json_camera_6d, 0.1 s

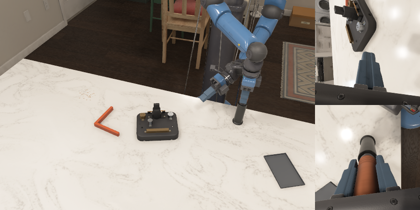R 370 -32 1171, 0 74 67, 33 -64 70, 32. L 208 -31 1252, -77 64 0, 39 46 80, 0. Base. Camera 1674, 0 -74 -68
{"right": {"position": [0.370, -0.032, 1.171], "rotation": [-0.945, -0.218, 0.243, 0.327, -0.635, 0.700], "gripper": 0.032}, "left": {"position": [0.208, -0.031, 1.252], "rotation": [-0.507, -0.613, 0.606, 0.391, 0.463, 0.796], "gripper": 0.000}, "base": [0.000, 0.000, 0.000]}

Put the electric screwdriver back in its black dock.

{"right": {"position": [0.370, -0.031, 1.172], "rotation": [-0.945, -0.218, 0.243, 0.326, -0.637, 0.698], "gripper": 0.060}, "left": {"position": [0.208, -0.031, 1.252], "rotation": [-0.507, -0.613, 0.606, 0.390, 0.463, 0.796], "gripper": 0.000}, "base": [0.000, 0.000, 0.000]}
